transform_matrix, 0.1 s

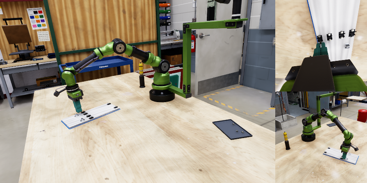R 537 -52 35, -7 -2 -100, -25 97 0, 5. Camera 621 1013 473, -38 -86 -33, -90 43 -8
matrix: -0.966 -0.247 -0.072 0.537 -0.246 0.969 -0.017 -0.052 0.074 0.002 -0.997 0.035; gripper: 0.005

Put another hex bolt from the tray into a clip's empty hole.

matrix: -0.967 -0.246 -0.073 0.537 -0.245 0.969 -0.017 -0.052 0.074 0.002 -0.997 0.031; gripper: 0.000
